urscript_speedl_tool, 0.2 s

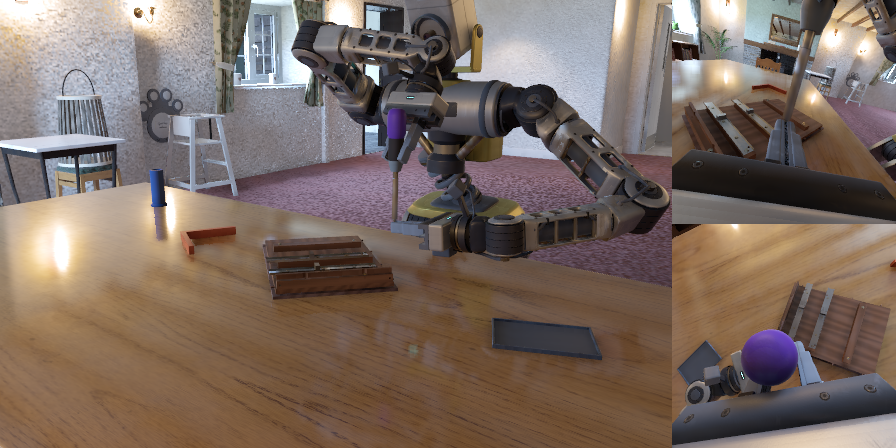R 111 152 1063, -39 85 -35, -66 0 75, 29. L 120 290 1057, -80 9 60, 60 0 80, 2. Base. Camera 1151, 0 26 97, 100 0 0

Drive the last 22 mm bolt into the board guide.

speedl(in_tool([0.000, 0.000, 0.000, 0.00, 0.00, 0.00]), a=5) # right
rq_move(255) # right
speedl(in_tool([0.015, -0.002, -0.002, 0.00, 0.00, 0.00]), a=5) # left
rq_move(255) # left
set_base([0.000, 0.000, 0.00])
